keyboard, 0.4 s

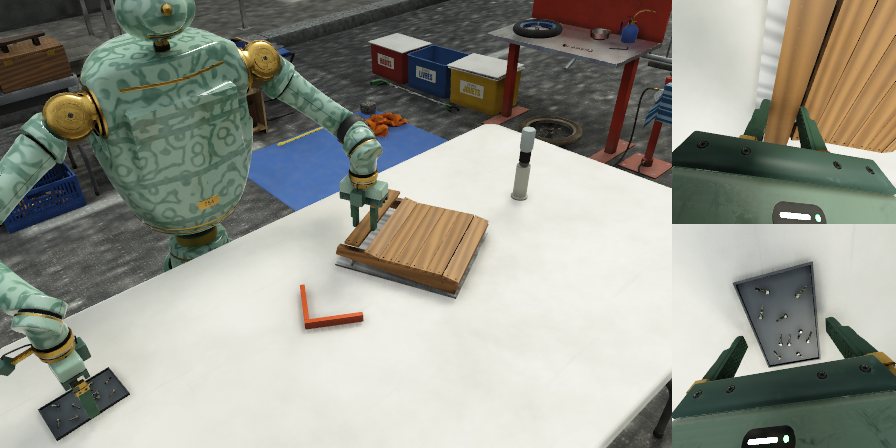R -554 860 707, 1 100 1, -69 0 72, 110. L 25 799 1152, -1 100 0, 89 0 -46, 38. Base. Camera 893, -3 57 82, 100 6 0

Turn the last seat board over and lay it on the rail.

L> d3 f12 w6 x10
